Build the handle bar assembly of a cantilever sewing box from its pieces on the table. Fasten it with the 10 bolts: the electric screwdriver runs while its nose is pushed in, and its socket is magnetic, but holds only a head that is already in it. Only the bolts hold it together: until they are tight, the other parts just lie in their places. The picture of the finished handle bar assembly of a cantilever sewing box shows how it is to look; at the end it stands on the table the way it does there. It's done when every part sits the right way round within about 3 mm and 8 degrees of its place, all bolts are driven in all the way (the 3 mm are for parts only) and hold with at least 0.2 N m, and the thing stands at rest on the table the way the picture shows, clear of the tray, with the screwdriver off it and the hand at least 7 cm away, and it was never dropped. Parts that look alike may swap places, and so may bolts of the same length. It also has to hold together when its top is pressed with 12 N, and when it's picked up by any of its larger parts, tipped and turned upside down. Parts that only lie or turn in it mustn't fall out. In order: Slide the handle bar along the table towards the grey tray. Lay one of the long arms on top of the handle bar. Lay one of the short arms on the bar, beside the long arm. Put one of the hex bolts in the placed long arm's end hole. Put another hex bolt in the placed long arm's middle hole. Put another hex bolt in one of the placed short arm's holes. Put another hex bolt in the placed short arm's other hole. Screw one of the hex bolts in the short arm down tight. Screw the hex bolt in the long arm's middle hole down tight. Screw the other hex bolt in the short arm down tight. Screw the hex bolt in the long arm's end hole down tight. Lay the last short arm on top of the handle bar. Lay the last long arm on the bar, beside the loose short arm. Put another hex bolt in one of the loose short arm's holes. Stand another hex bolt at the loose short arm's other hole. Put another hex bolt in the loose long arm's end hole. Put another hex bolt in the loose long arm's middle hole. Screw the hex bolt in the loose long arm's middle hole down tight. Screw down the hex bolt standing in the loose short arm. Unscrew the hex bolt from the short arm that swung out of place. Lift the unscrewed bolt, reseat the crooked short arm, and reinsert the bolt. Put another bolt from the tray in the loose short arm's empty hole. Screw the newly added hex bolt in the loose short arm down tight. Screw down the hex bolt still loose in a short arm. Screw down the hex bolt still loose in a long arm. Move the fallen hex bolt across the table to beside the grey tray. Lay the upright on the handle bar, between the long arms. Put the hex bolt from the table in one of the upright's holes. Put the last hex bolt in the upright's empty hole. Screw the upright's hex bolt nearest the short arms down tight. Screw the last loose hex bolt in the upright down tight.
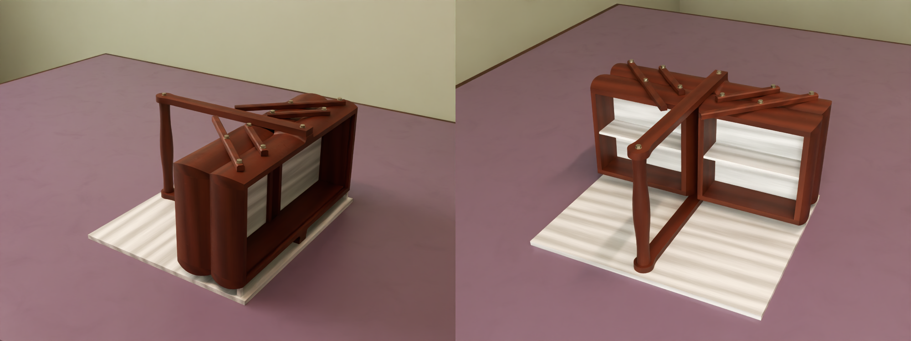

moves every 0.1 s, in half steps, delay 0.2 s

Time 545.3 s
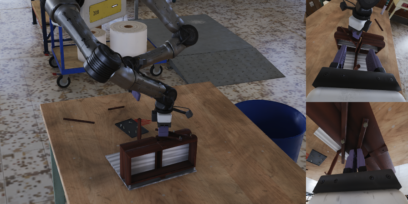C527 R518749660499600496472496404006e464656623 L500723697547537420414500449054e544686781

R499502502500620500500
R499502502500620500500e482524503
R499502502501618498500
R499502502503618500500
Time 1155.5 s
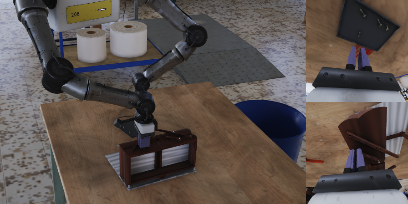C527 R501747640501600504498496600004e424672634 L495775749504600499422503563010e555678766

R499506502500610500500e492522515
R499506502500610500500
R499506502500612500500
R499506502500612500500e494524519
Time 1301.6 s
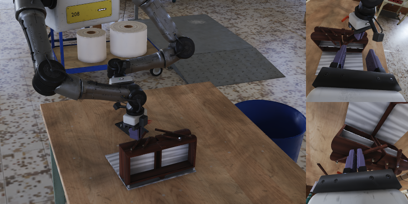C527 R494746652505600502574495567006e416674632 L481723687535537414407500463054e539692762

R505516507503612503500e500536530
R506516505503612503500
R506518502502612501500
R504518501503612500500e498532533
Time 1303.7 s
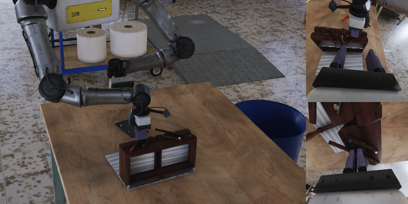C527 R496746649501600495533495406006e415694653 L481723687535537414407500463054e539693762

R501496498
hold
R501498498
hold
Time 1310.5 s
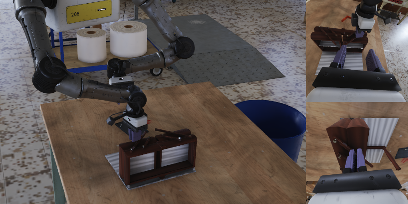C527 R491746649498600504428496570006e418667628 L481723687535537414407500463054e539693762

hold
hold
hold
R502502501500488500500
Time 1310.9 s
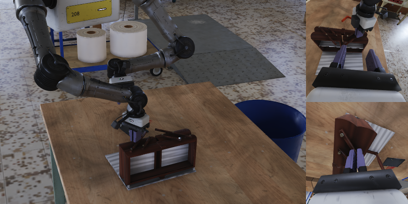C527 R491746649497600503417496556006e420665627 L481723687535537414407500463054e539692762

R506502500500456500500
R508502499500428500500
R508502499500418500500
R508502499500416500500
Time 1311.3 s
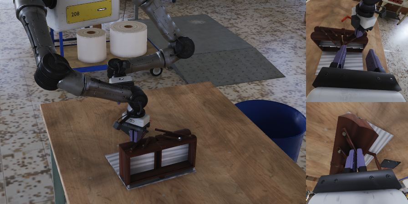C527 R492746648496600502405496529006e421664627 L481723687535537414407500463054e539692762

R509502502500416500500
R507502504500416500500
R507502504500416500500e521482500
R507502504500430500500
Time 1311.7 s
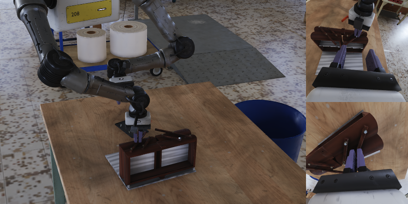C527 R493746647496600500403496475006e425661627 L481723687535537414407500463054e539692762

R503502503500462500500
hold
hold
hold
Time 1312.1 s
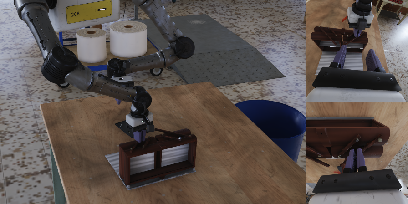C527 R494746647497600498421496438006e427658627 L481723687535537414407500463054e539693762

R500502503500498500500
R502502504500472500500
R505502507500440500500
R506502508500422500500
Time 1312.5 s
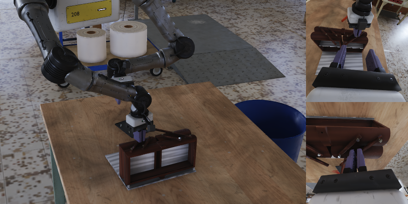C527 R494746647497600497432496427006e428658627 L481723687535537414407500463054e539692762

R506504511500418500500
R504504511500418500500e517486502
R502504510500416500500
R501504511501416498500
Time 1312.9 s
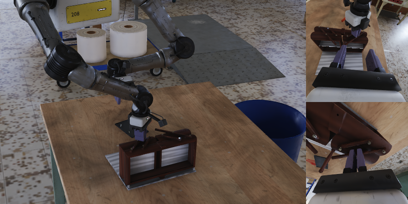C527 R496746648499600495487495401006e431655628 L481723687535537414407500463054e539693762

R498504511501420498500e511486502
R498504509500446500500
R499504504500478500500
hold
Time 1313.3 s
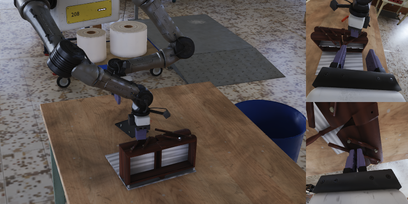C527 R497746649501600495532495405006e433652628 L481723687535537414407500463054e539692762

hold
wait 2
R499504502500514500500
R501506498500548500500
R501506496503576500500e494512500
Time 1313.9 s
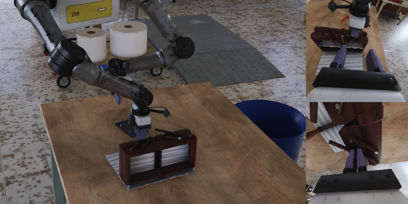C527 R497746649501600495534495406006e433652628 L481723687535537414407500463054e539692762

R500506494501588498500
R498506496500590500500
R497506495500590500500
R495506496501590498500
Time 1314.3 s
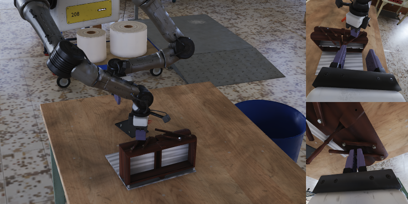C527 R495746648498600496472496404006e432655628 L481723687535537414407500463054e539693762

R495506496500590497500
R495504496498590499500e487512499
R494504498500590500500
R496504499500576500500
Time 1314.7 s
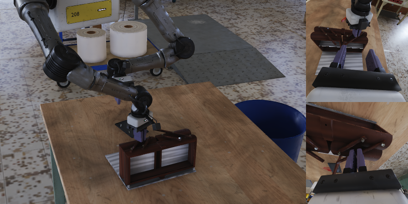C527 R494746647497600498424496435006e428658627 L481723687535537414407500463054e539693762

R497504500500542500500
hold
hold
hold
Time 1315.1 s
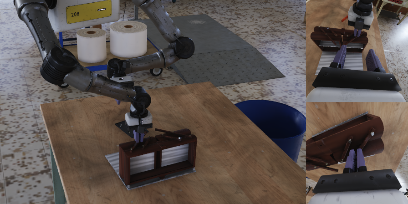C527 R493746647495600500404495471006e426659627 L481723687535537414407500463054e539693762

R502504501500506497500
R499504502498532499500
R496504502500566500500
R493504502500584500500e486516501
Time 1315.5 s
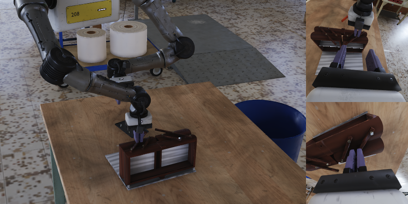C527 R493746648496600500402496480006e426660627 L481723687535537414407500463054e539693762

R492504503500588500500
R492500503498588499500
R490500505500588500500
R492500506500588500500
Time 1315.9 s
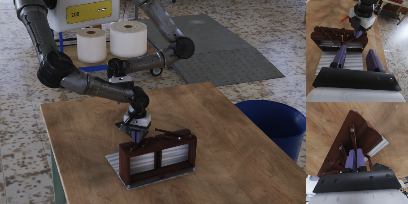C527 R492747649497600502410496543006e422664627 L481723687535537414407500463054e539693762

R495500506500586500500e488516505
R496500507500586500500
R496500507500584500500
R498500506500558500500
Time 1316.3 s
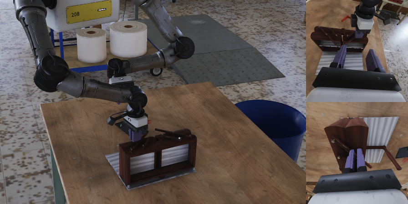C527 R492747651499600504462496592006e419668629 L481723687535537414407500463054e539693762

R499500502500524500500
hold
hold
hold
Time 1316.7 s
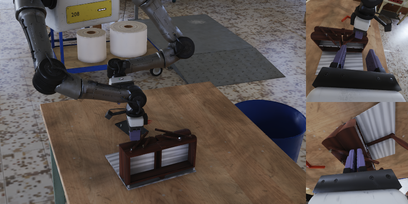C527 R492747651500600504480496598006e417670629 L481723687535537414407500463054e539693762

R500500503500514500500
R499500504500546500500
R499500507500574500500
R499502510500586500500e491520513
R502500510500586500500
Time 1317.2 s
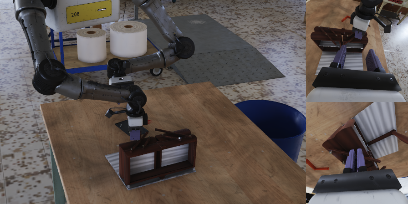C527 R492747652501600505511495599006e416673631 L481723687535537414407500463054e539693762

R506500508500586500500
R506500508500586500500
R506500505500588500500
R507500504500588500500e497522519
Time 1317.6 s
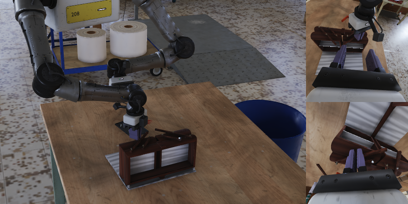C527 R494747653503600503563495578006e415678635 L481723687535537414407500463054e539692762

R507502504500586500500
R507500504498572499500
R504500501500540500500
R501500498
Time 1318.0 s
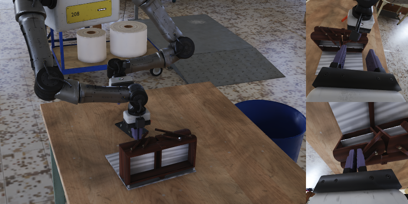C527 R495747652505600501597495524006e414683639 L481723687535537414407500463054e539693762

hold
hold
R502500501500504500500
R504500501500534500500
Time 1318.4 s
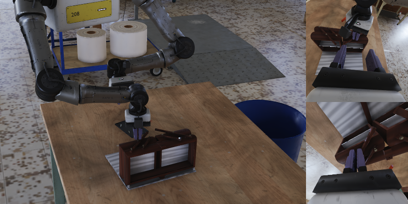C527 R495747652505600501599495514006e414684640 L481723687535537414407500463054e539693762

R507500501500568500500
R508500499499584502500e503518521
R510502498499586502500
R510500495498586499500
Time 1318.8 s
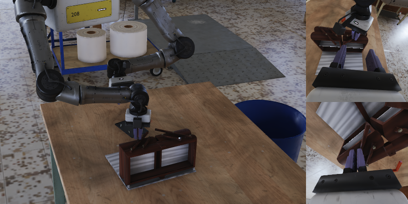C527 R496747652504600499596496472006e415687644 L481723687535537414407500463054e539693762

R507500495498586499500
R505500494500586500500e502518525
R505500491500586500500
R505498491498586499500e502532552
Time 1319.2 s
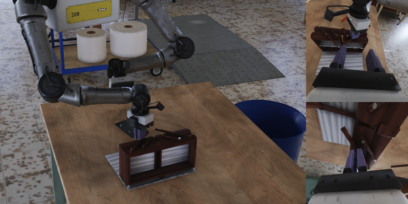C527 R497747650502600497559496419006e415692650 L481723687535537414407500463054e539693762

R501500493500582500500e505546579
R497502497500554500500
R498502499499522502500
hold
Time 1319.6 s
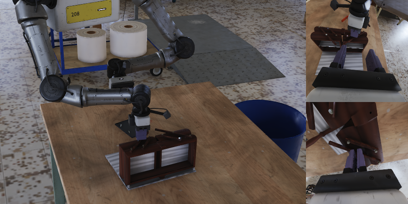C527 R496747649500600497510497401006e416699661 L481723687535537414407500463054e539693762

hold
hold
Re501504508
R501498498
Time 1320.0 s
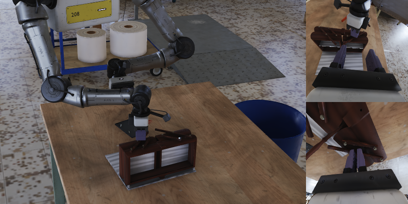C527 R496747648500600496506496400006e416699662 L481723687535537414407500463054e539693762

R500496500e501506514
hold
R500498500e502504513
R500498497
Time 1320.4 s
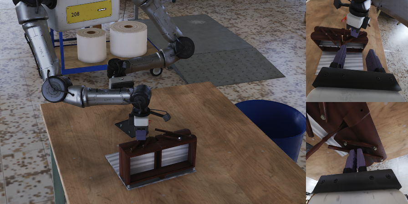C527 R496746648500600496506496400006e416700664 L481723687535537414407500463054e539693762

hold
hold
hold
hold
hold
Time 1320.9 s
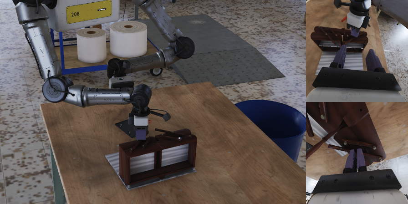C527 R496746648500600496506496400006e417700665 L481723687535537414407500463054e539693762

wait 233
L500500500500500500496
R500490500e502504510 L505506507506500502500
R500478503e504508520 L511516518514500502500
R496468510501496498500 L522532535527502503500
R491464516503490497500 L532548552540502506496
R477480533511476494500 L541556563550502510500
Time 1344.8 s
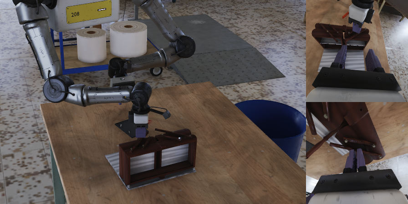C527 R496740649501600496508496400006e417701667 L484728693533551420407503464047e542691765

R462504555518460489500 L546560572555502511496
R449518570522448487500 L543556581556502512500e544454531
R444524576525444484500 L538550587556502515496
R445524574525444484500 L534536589554500518500
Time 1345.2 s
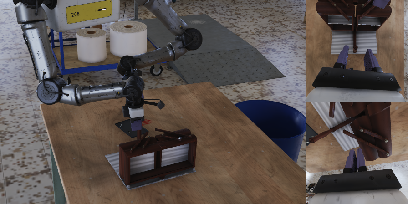C527 R489741660507599508534505406006e407705669 L492738707527577443406509467043e550683772

R447528576526444486500 L530526590551498521496
R447532576526446486500 L523516589548496521500
R445536574525448484500e445506505 L519508584545494521496
R442542574523446486500 L513506573538494520500
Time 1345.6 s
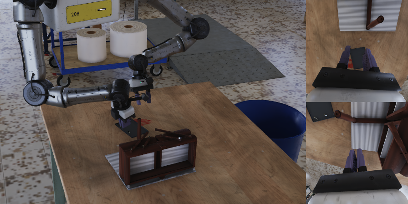C527 R477748679511594533574515434006e393708672 L499744728513597481405507469032e558673780

R444546573523446486500 L511504557529496515496
R445552571523446486500 L510502540520498510500
R443556570523448486500 L507502525513498506496
R443560567523448486500 L505502512507500504500
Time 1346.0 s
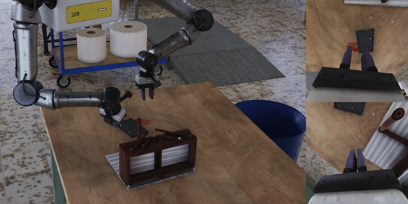C527 R465759695504586551595513471006e384709674 L502744740503600500406503467024e561667785

R443564567523448486500 L502500504504500501496
R446564564522450484500
R449562561520452486500 L500500500500500500496
R454556553518458489500
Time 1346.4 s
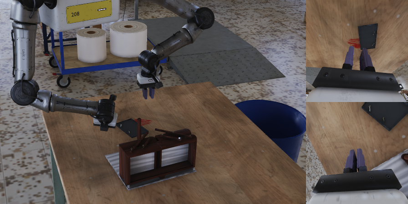C527 R453772711490576564599504511006e381709677 L502744741502600503406503467016e562666785

R464550543514466491500 L500500500500500500496
R478544526508480494500
R491538511504492498500
R499528502
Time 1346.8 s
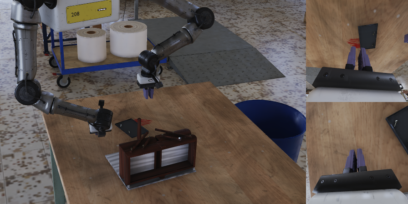C527 R447783719481571568595496531006e384710681 L502744741502600503406503467011e562666785

R501516498
R503510500
R502508501 L500500500500500500503
hold
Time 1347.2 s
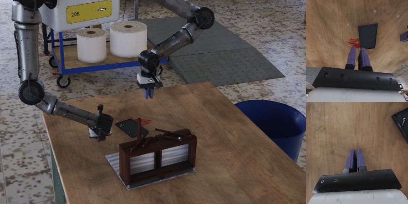C527 R447786719480571568595496532006e386711682 L502744741502600503406503467011e562666785

R500502500498500499500
hold
L500500500500500500496
hold
